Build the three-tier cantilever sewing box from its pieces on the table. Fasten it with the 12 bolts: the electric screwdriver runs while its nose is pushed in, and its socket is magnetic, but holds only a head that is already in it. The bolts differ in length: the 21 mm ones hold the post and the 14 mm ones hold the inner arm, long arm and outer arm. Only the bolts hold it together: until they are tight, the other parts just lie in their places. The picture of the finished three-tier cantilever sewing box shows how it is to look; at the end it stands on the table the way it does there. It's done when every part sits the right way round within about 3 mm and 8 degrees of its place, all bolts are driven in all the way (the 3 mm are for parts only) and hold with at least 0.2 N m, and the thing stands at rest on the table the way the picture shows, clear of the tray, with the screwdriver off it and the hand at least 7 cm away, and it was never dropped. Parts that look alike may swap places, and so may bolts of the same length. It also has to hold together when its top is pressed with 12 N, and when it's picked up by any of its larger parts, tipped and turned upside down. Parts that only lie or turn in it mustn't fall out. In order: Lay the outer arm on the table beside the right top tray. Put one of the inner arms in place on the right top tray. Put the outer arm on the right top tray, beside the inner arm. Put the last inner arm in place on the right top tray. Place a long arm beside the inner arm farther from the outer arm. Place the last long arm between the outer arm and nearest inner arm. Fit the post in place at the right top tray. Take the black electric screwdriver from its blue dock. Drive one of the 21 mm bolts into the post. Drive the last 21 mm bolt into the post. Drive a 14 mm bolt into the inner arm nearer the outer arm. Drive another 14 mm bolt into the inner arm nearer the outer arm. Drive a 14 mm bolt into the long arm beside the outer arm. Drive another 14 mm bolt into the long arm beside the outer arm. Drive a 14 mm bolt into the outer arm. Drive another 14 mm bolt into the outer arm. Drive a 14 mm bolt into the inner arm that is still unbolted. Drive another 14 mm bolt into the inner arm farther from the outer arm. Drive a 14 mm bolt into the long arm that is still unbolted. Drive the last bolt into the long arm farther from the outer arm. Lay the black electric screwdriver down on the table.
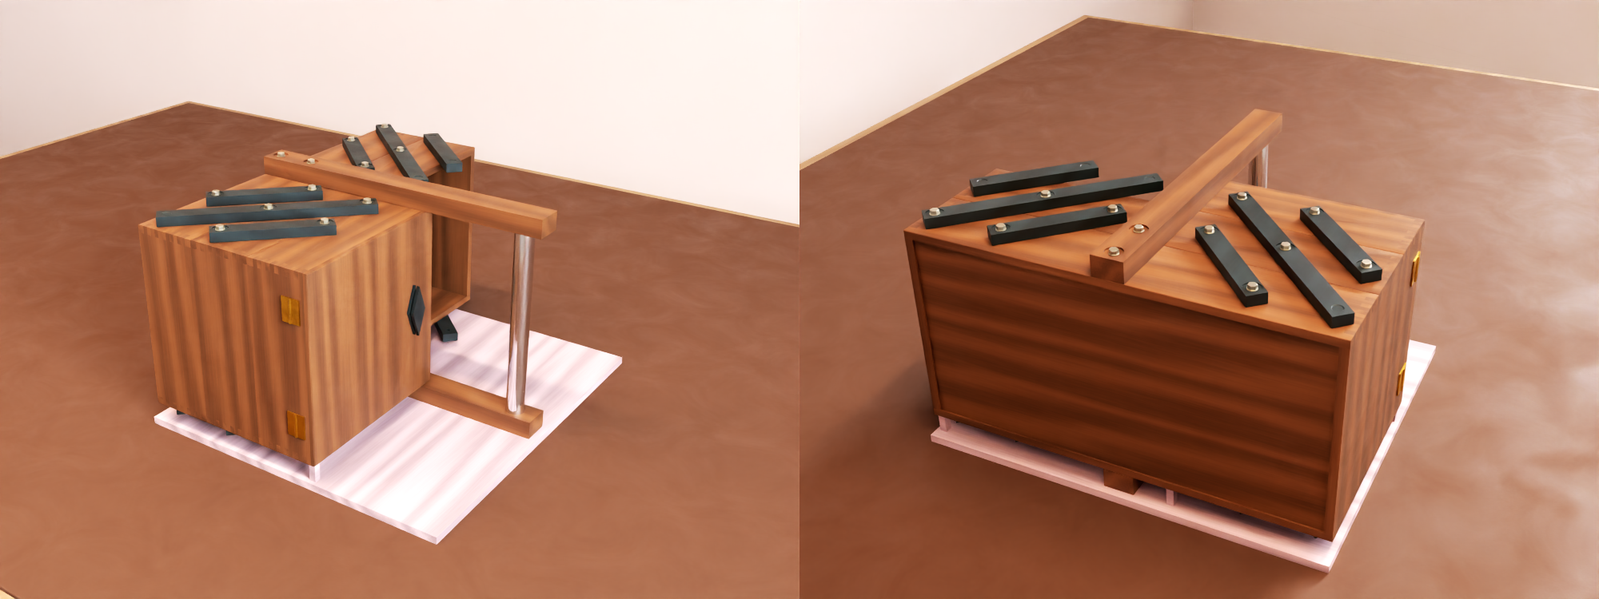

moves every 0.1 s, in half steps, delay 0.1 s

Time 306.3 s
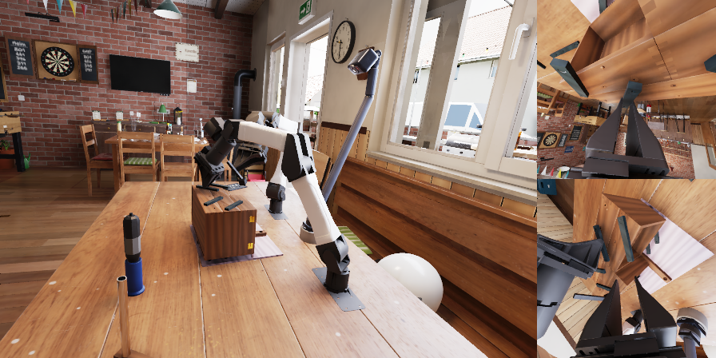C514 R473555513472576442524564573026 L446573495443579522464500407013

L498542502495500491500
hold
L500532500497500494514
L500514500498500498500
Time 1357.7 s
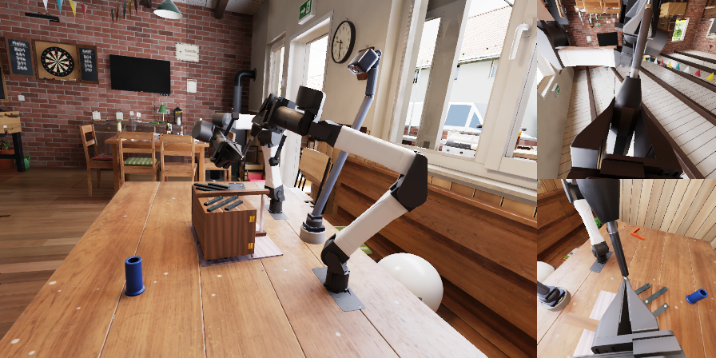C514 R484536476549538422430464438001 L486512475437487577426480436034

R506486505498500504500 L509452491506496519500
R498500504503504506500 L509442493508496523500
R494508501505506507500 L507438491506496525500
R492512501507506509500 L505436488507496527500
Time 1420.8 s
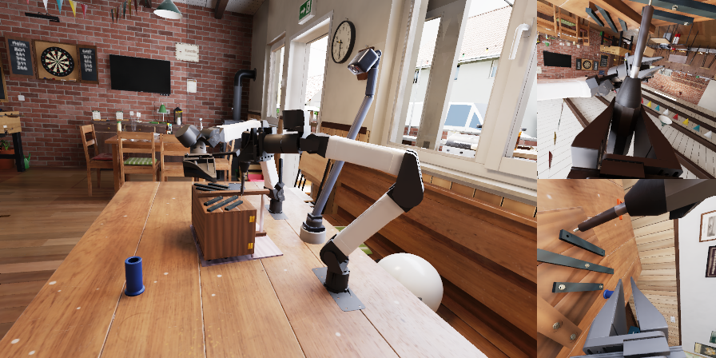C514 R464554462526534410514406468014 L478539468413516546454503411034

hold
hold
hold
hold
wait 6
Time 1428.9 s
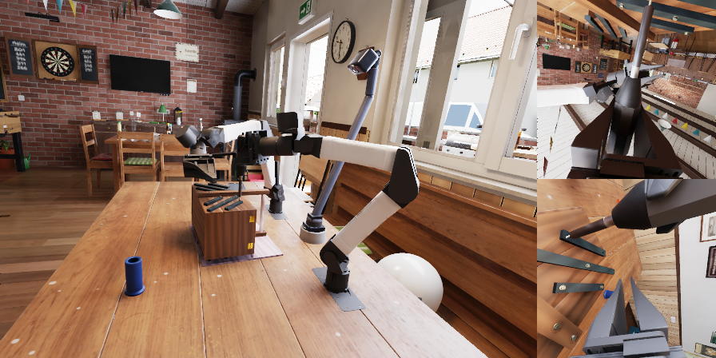C514 R464554462527534410514406468014 L475543469413519546454504411034

hold
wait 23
L490438503510500523500
L498412500513500531500
L504394498516500538500
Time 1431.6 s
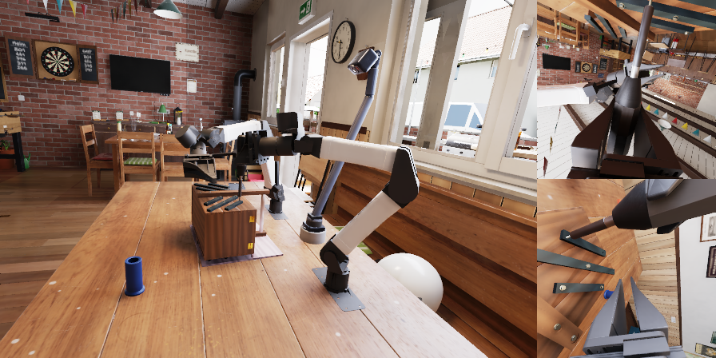C514 R464554462527535410514406468014 L475543469413519546454504411034

L506388499
L509392495
L513404493513500531500
L513416493511500527500
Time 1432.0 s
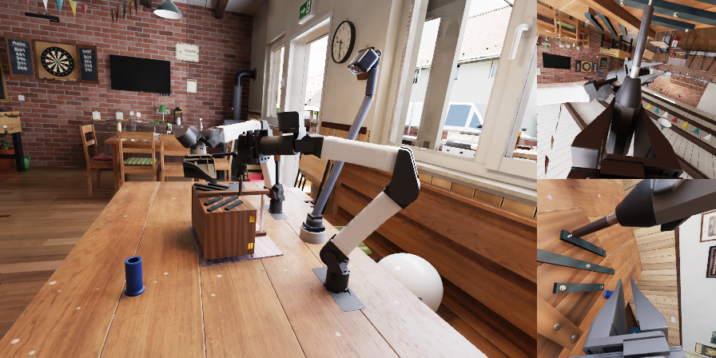C514 R464554462527535410514406468014 L476541469413517546454504411034

L511424493510500525500
L509428495
hold
hold
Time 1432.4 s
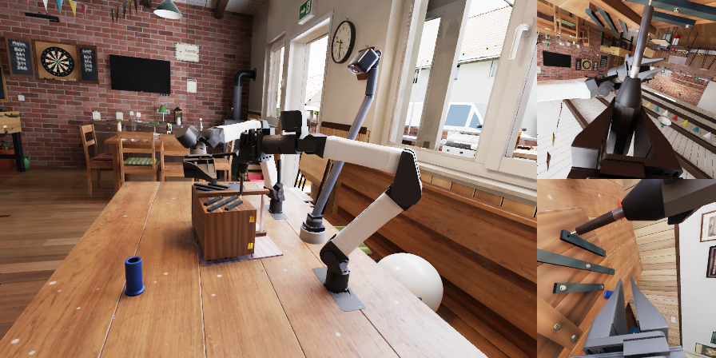C514 R464554462527535410514406468014 L477540468413517546454504411034

L504428496
hold
hold
hold
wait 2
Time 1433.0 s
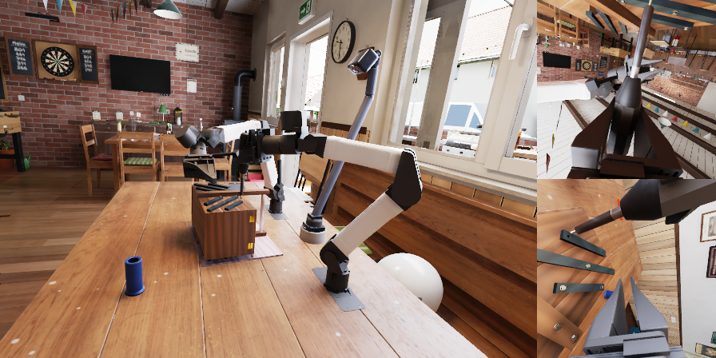C514 R464554462527535410514406468014 L477541468413517546454504411034

hold
hold
hold
hold
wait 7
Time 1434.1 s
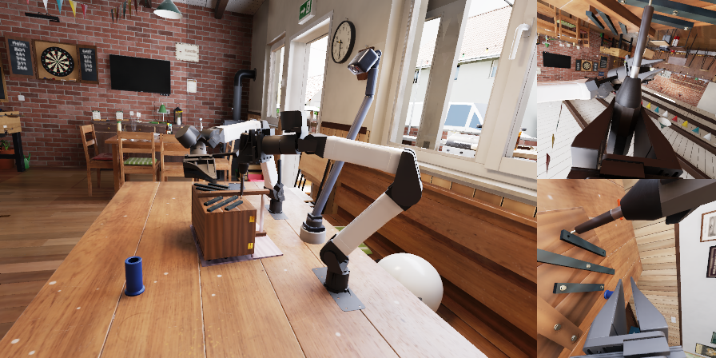C514 R464554462527535410514406468014 L477541468413517546454504411034

hold
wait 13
R495526493
L498434500508500523500
L492444503508500519500
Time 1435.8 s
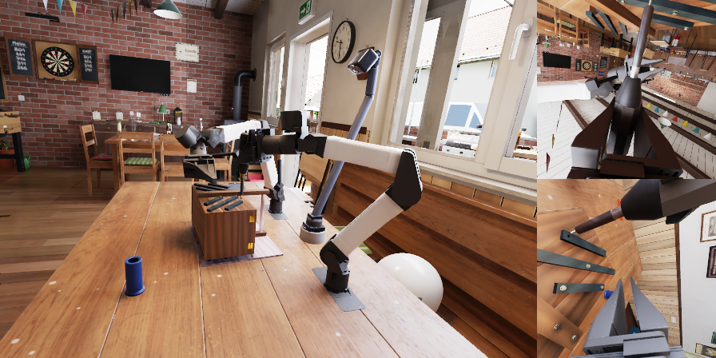C514 R464554462527535410514406468014 L477541468413517546454504411034

L485442507508500521500
L483432508512500525500
L481430510511500527500
L481428510
L483432508512500525500
L485442507508500523500
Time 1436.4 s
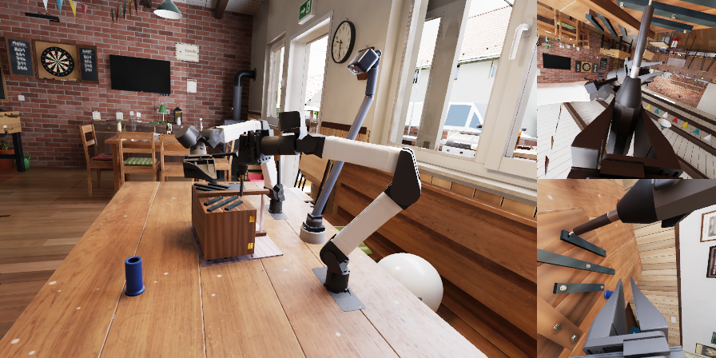C514 R464554462527535410514406468014 L477542469413519546454504411034

L485450507506500521500
L485452507506500519500
L487452507508500517500
L487450507512500517500
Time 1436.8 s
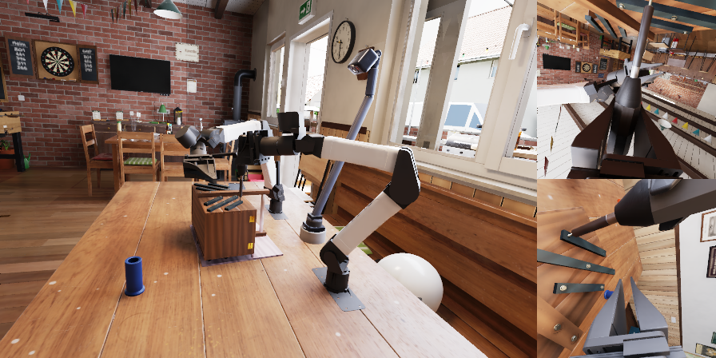C514 R464554462527535410514406468014 L476543469413520546454503411034

L489448507514500518500
hold
L489448507512500517500
L487448507508500519500
L487448507508502521500
L487448505
L487448505510500519500
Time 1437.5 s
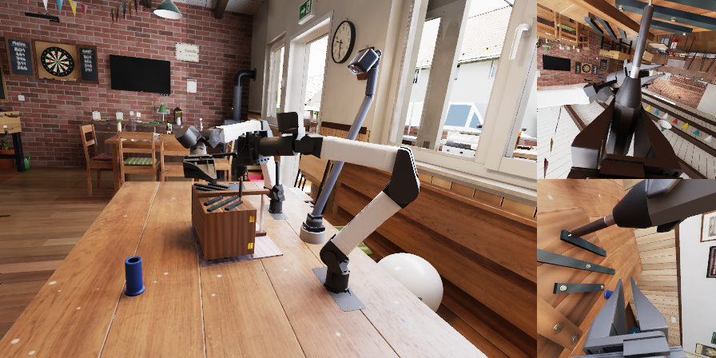C514 R464555462527535410514406468014 L476543469413520545454503411034

L489446507514500518500
hold
L489446509
L487446509512500519500
L487446507510502521500
hold
L487444507
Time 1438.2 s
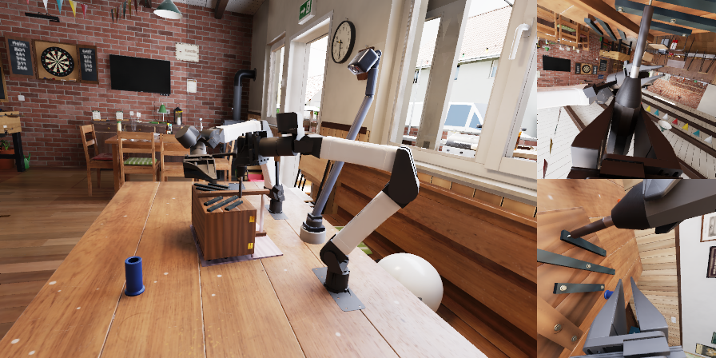C514 R464555462527535410514406468014 L476543469413520545454503411034

hold
L485446507
hold
hold
hold
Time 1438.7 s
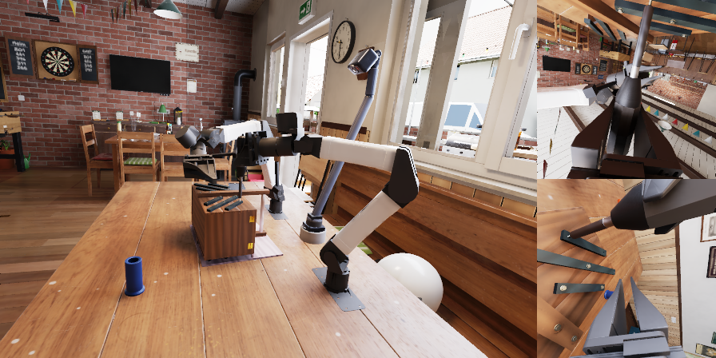C514 R464555462527535410514406468014 L475544469413521545454503411034

hold
hold
hold
hold
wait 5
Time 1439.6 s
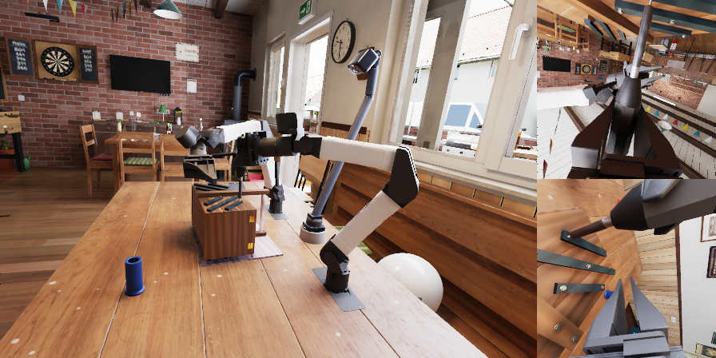C514 R464555462527535410514406468014 L475544469413521545454503411034

hold
hold
hold
hold
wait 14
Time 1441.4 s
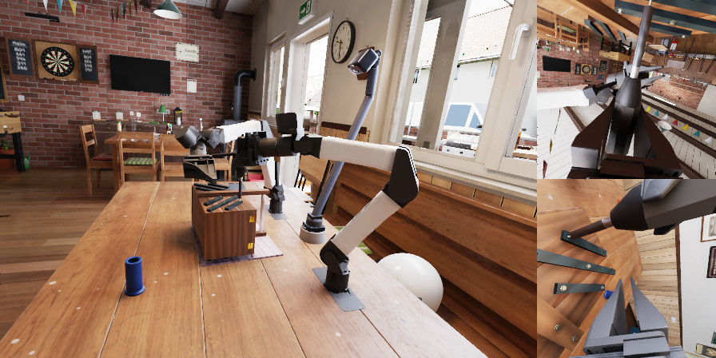C514 R464555462527535410514406468014 L475544469413521545454503411034

hold
L487444507510500521500
L489444507512500519500
L491446507513500515500
L491454507511500513500
L491462505509500509500
L491470505507500507500
L491470505507500509500
L489462505507500513500
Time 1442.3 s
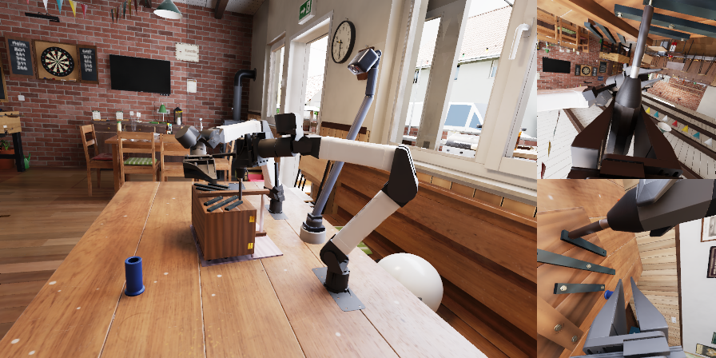C514 R464555462527535410514406468014 L475545469414522545454503411034

L487458505506500517500
L487458507509500515500
L489458507511500513500
L489458507513500513500
L487458507511500513500
L487458507509500515500
L487458505506502517500
hold
L487458507
L487458507509500515500
L489468507509500511500
L495492506504500500500
L500520502499500492500
L506548499494500481500
L511576495491500473500
L519602492486498462500
L523620490482498456500
L525624488482498456500
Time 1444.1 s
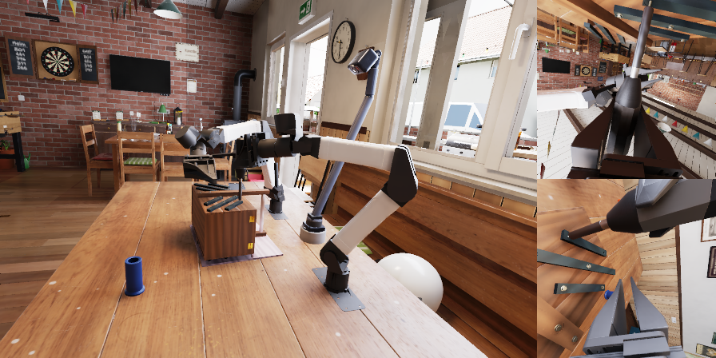C514 R464555462527535410514406468014 L475546469414524545454502411034

L525622488482498456500
L525622486
hold
hold
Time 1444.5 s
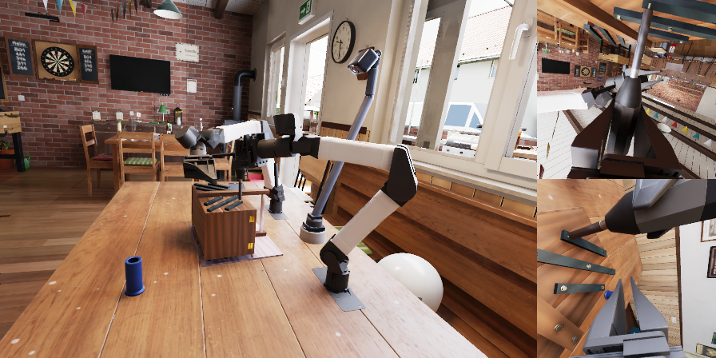C514 R464555462527535410514406468014 L475546469414524545454502411034

hold
hold
hold
hold
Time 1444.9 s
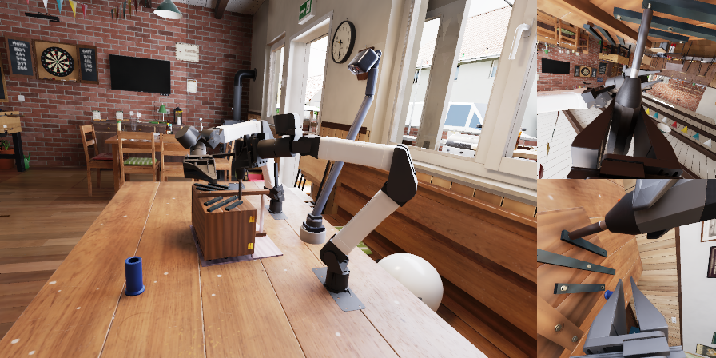C514 R464555462527535410514406468014 L475547469414524545454502411034

hold
L525620488482500456500
hold
hold
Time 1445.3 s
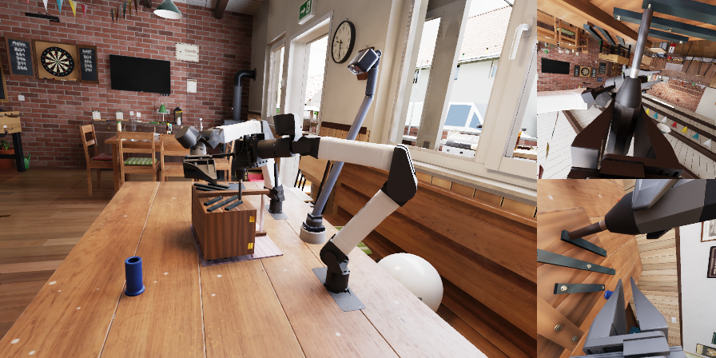C514 R464555462527535410514406468014 L475547469414525545455503411034

hold
hold
L527614489
L525608490484500462500
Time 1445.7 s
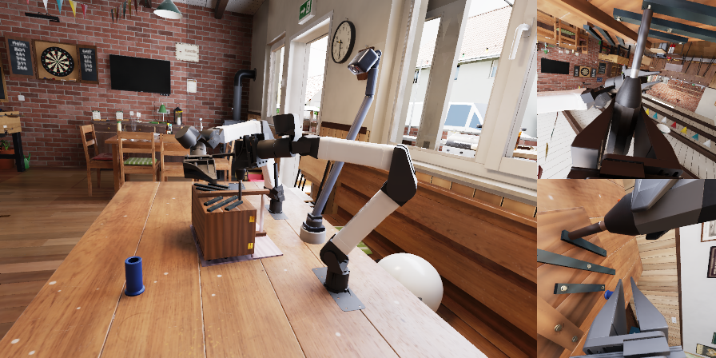C514 R464555462527535410513406468014 L475547469414525545455503411034

L523602490485500464500
L523602492
hold
hold
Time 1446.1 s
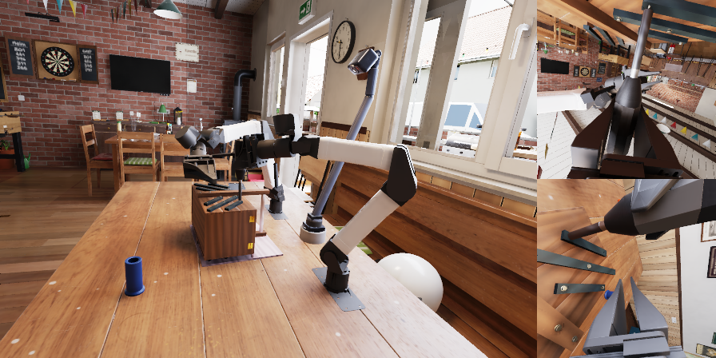C514 R464555462527535410513406468014 L475547469414525545455503411034

hold
hold
hold
hold
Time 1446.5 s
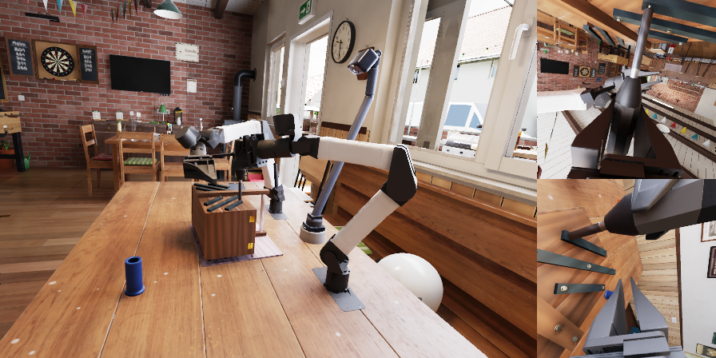C514 R464555462527535410513406468014 L475547469414525545455503411034

hold
hold
hold
hold
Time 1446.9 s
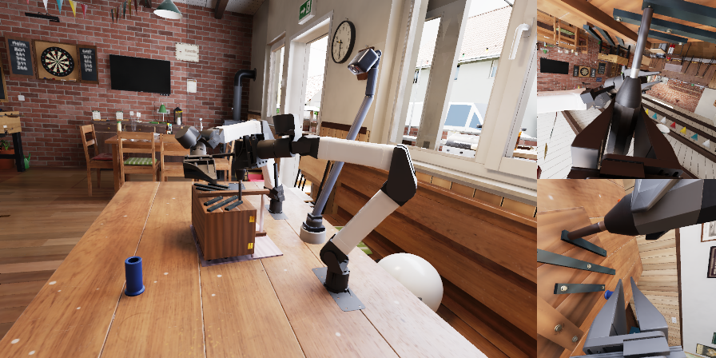C514 R464555462527535410513406468014 L475547469414525544455503411034

hold
hold
hold
hold
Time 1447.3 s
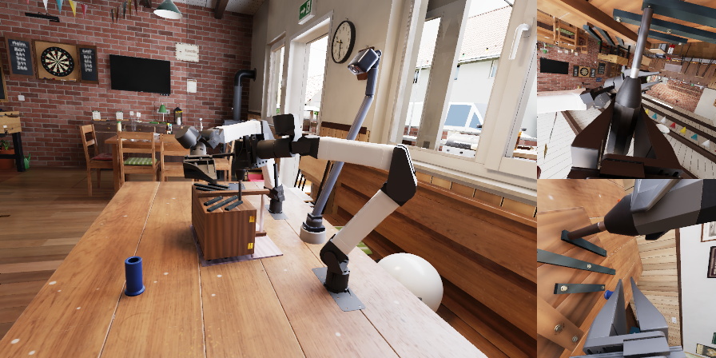C514 R464555462527535410513406468014 L475547469414525544455503411034

R492522495502500502508
R475522506503504508500 L521608492484502462500
R452524519507510515500 L521614492
R422532538510516521500 L523622490484502458500
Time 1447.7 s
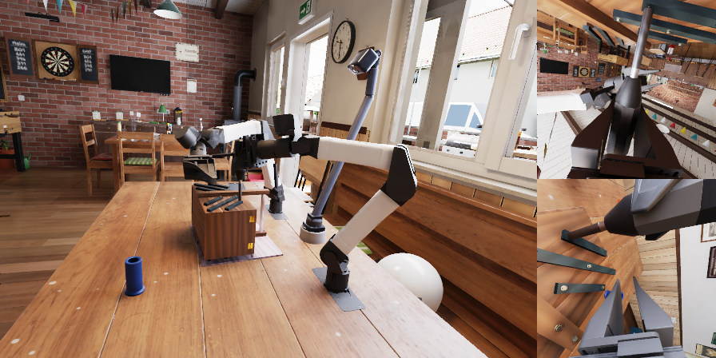C514 R463555463526535410515406468022 L475547469414525544455503411034

R394542560514524525500 L527628489482502456500
R371548580517528528500 L529628487
R364552593519530530500 L529628487480502456500
R369554603521528528500
